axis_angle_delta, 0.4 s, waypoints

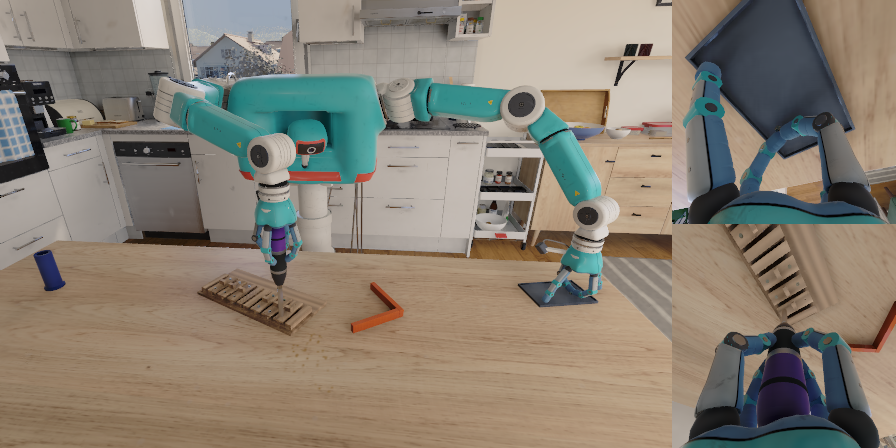R 493 21 176, 2 -3 -100, 17 98 -2, 29, tips 0 -20 123, 21 0 122, 0 22 122, -22 0 122. L 323 706 13, 0 0 -100, -91 -42 0, 0, tips 0 4 111, 83 0 119, 0 -7 111, -82 0 119. Base. Camera 1140 234 535, -91 -12 -40, -13 99 -2

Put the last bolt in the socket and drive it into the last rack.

right position: -0.3 -0.8 0.2; rotation: 0.61 -0.14 0.78 4.0; gripper: 1.4; thumb: -0.2 1.7 -0.9; index: -2.0 1.0 -1.0; middle: -0.8 -3.2 -2.1; ring: 3.1 0.9 -1.9
left position: 0.1 -0.1 2.2; rotation: 0.03 -0.25 0.97 0.1; thumb: 0.0 -0.3 -0.2; index: 0.0 0.0 0.0; middle: 0.0 0.3 -0.2; ring: -0.2 0.0 -0.1
base: 0.0 0.0 0.0
